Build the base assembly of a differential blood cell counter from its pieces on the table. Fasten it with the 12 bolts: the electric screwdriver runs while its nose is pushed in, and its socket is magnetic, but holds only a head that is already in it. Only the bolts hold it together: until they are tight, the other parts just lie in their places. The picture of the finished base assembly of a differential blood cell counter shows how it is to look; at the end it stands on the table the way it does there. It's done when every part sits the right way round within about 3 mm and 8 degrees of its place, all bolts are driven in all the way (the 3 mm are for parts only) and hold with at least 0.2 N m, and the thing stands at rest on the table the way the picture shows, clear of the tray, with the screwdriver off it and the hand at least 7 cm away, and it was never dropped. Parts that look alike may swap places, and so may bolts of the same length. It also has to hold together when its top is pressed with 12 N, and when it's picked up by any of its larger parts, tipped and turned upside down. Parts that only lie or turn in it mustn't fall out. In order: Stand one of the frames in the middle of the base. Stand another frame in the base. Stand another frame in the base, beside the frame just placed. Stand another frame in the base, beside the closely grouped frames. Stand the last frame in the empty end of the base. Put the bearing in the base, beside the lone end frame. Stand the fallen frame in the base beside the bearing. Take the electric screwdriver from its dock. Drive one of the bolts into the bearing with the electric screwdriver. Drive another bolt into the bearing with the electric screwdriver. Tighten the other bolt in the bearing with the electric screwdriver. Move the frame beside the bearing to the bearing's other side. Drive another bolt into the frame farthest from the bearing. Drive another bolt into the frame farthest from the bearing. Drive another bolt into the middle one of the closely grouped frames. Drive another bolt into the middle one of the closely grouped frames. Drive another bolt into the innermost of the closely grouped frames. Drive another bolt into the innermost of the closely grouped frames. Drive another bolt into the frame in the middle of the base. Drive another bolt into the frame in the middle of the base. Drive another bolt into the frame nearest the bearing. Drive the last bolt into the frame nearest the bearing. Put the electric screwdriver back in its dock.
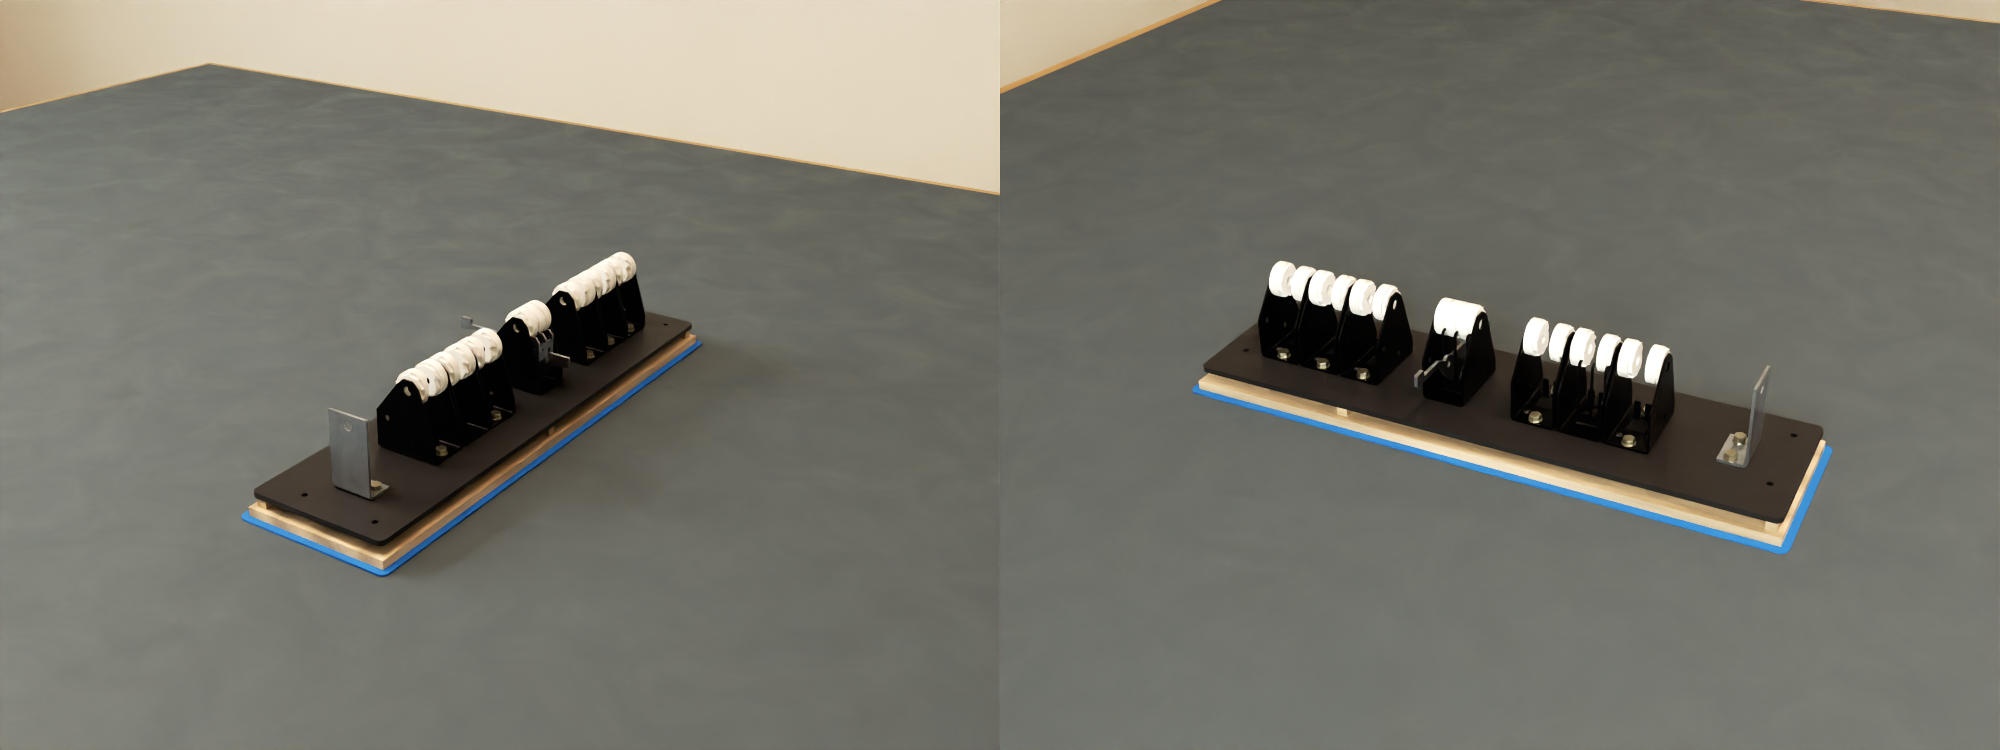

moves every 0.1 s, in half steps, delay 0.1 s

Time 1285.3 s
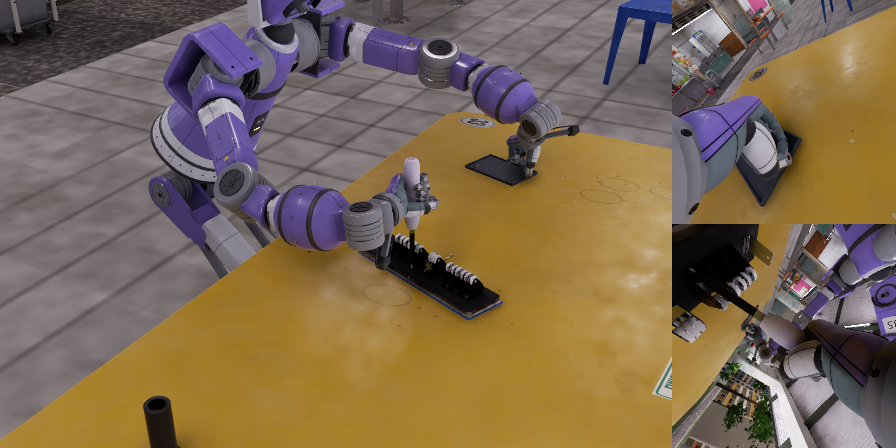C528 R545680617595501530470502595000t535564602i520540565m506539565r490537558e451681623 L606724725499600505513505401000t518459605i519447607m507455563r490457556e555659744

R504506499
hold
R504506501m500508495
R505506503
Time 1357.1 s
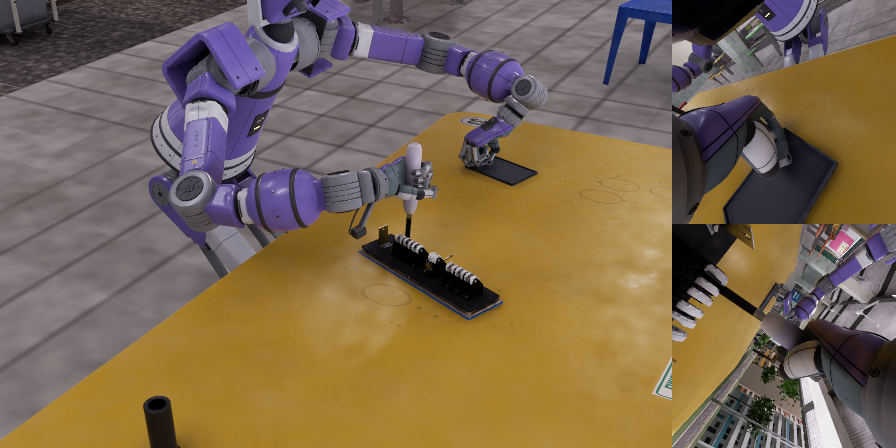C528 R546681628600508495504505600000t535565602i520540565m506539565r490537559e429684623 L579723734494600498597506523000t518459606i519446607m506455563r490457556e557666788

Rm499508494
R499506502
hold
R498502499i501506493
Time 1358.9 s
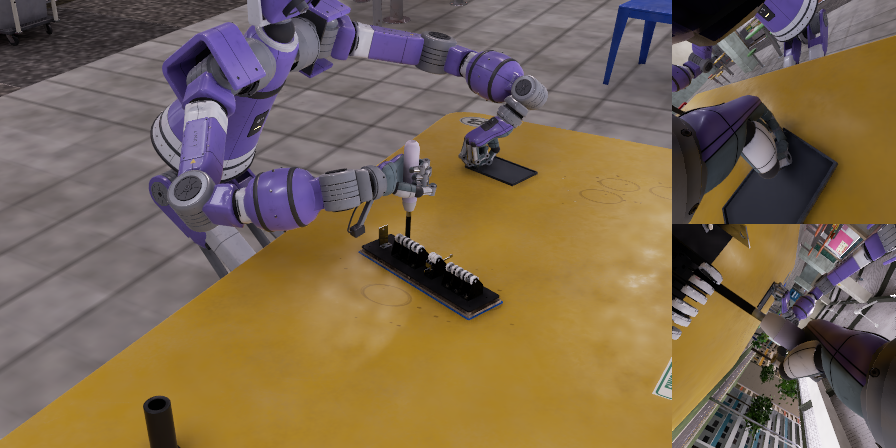C528 R546679628600507495505505600000t535565602i520540565m506539565r490537558e428684622 L579723735494600498597506523000t518459606i519446607m506455563r490457556e557666788

hold
Rr500507495
R500498500
hold
hold
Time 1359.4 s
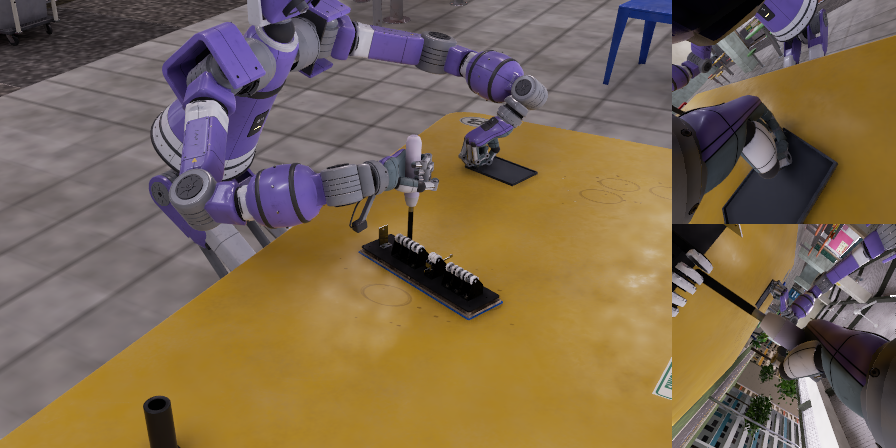C528 R547677628600506495505505600000t535565602i520540565m505539565r490537559e429683622 L579723735494600498597506523000t518459606i519446607m506455563r490457556e557666788

hold
hold
Rm500508494
Ri501506492
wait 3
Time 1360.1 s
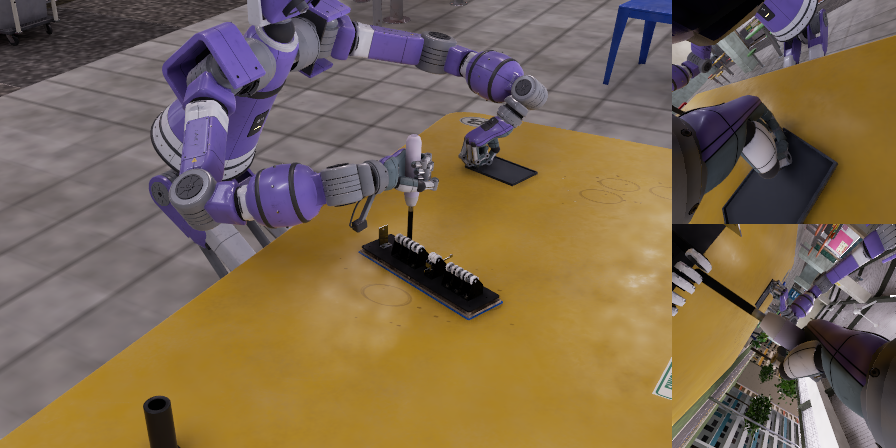C528 R547677628600506495505505600000t535564602i521540565m506539565r490537558e429683622 L579723735494600498597506523000t518459606i519446607m506455563r490457556e557666788

Rr499507495
Rm501508495
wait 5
Ri500506493m499508495
hold
hold
hold
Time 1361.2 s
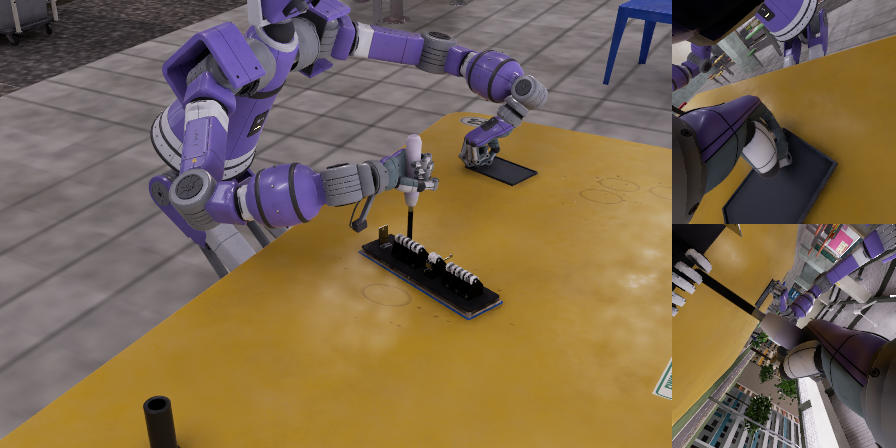C528 R547677628600506495505505600000t535565602i520540565m505539565r490537559e429683622 L579723735494600498597506523000t518459606i519446607m506455563r490457556e557666788

Rm500508494
hold
hold
hold
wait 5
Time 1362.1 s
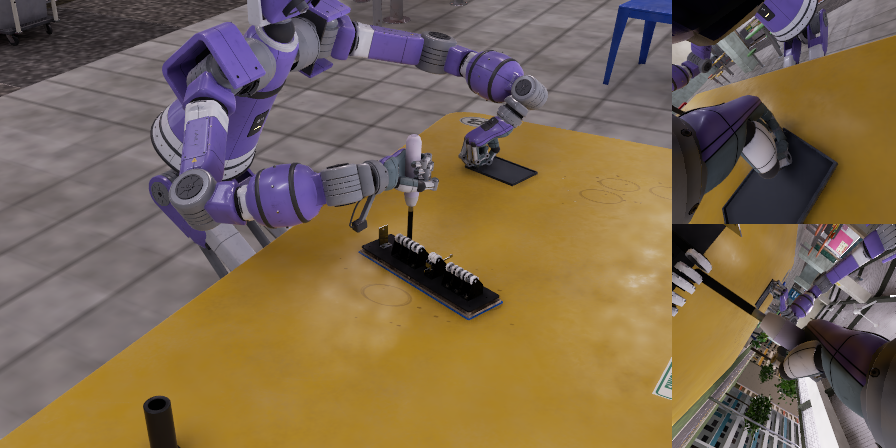C528 R547677628600506495505505600000t535565602i520540565m505539565r490537558e429683622 L579723735494600498597506523000t518459606i519446607m506455563r490457556e557666788

Ri501506493
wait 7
R500502500
R498504501i501507494m501508495
R498508501
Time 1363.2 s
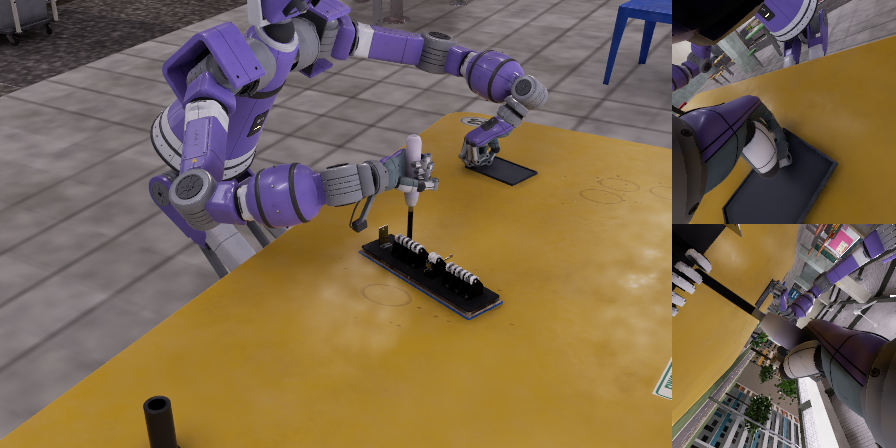C528 R547677628600506495505505600000t535565602i520540565m505539565r490537558e429684622 L579723735494600498597506523000t518459606i519446607m506455563r490457556e557666788

R498510499
R497510497
R497508497
R498508499i500506493
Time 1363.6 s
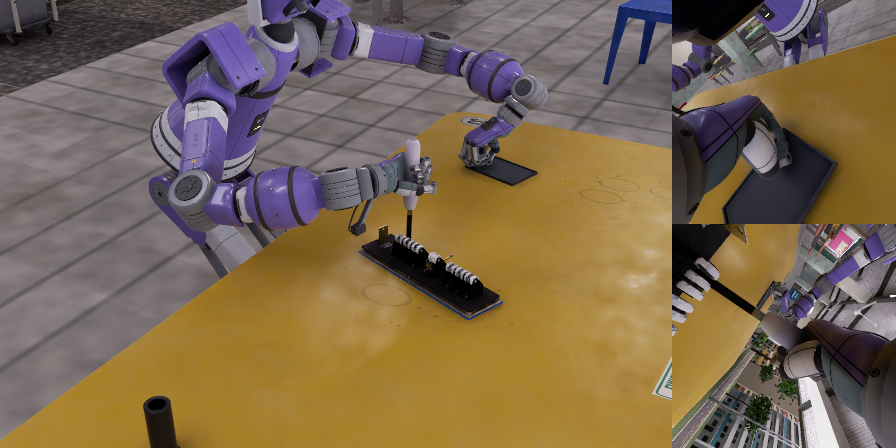C528 R546679628600506495504505600000t535565602i521540566m506539565r490537559e428684623 L579723735494600498597506523000t518459606i519446607m506455563r490457556e557666788

R499508498m499508494
R500506500
R500504500
hold
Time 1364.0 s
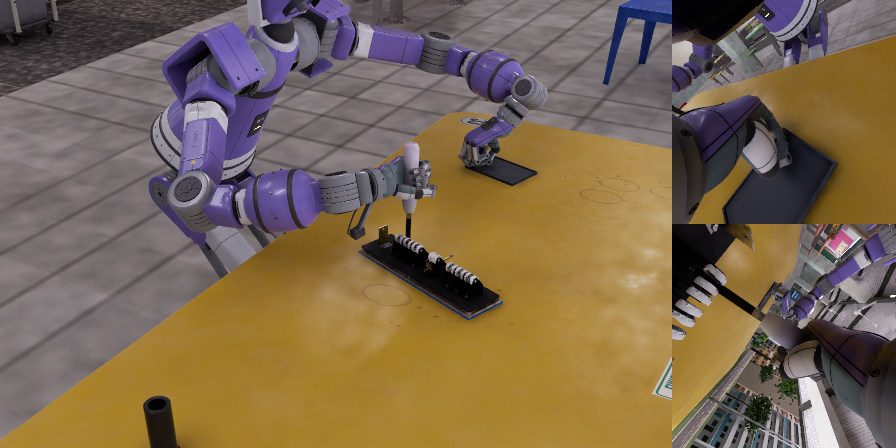C528 R546681628600506495504505600000t535565602i520540565m505539565r490537559e428685623 L579723735494600498597506523000t518459606i519446607m506455563r490457556e557666788

R500506500
hold
hold
Rr500507494
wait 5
R500506500
R502510499
R504512499r499507495
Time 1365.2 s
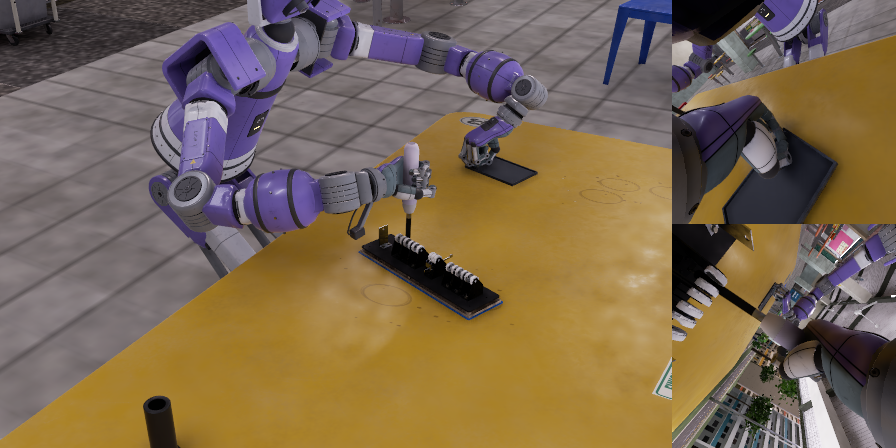C528 R546681628600507495504505600000t535565602i520540565m505539565r490537558e428685623 L579723735494600498597506523000t518459606i519446607m506455563r490457556e557666788

Rm501508495
Ri501506493
hold
hold
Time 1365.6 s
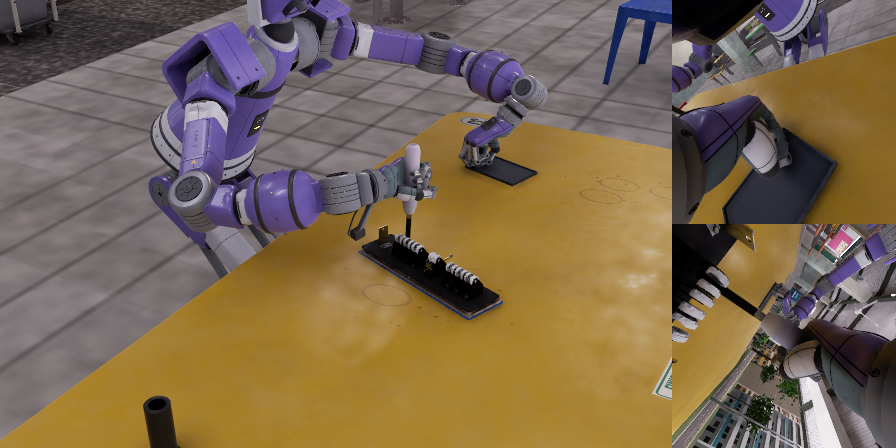C528 R546681628600508495505504600000t535565602i520540565m506539565r490537558e428685623 L579723735494600498597506523000t518459606i519446607m506455563r490457556e557666788

hold
Rm500508494
hold
hold
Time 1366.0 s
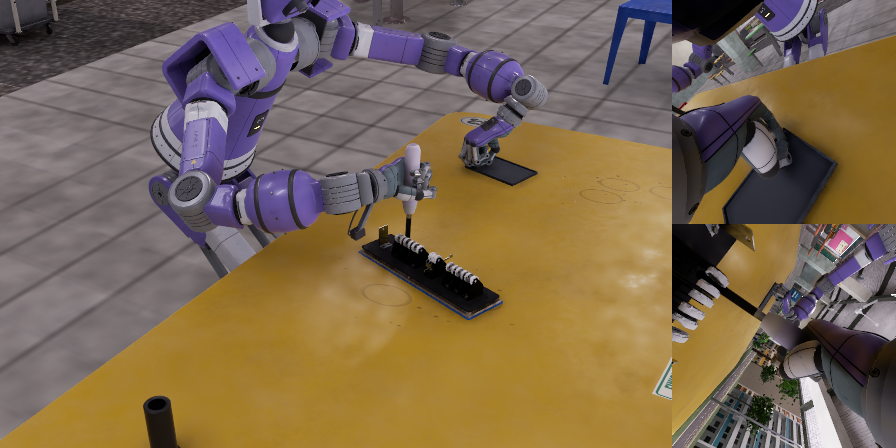C528 R546681628600508495505504600000t535565602i520540565m506539565r490537558e428685623 L579723735494600498597506523000t518459606i519446607m506455563r490457556e557666788

hold
hold
Rm499508494
Ri501506492
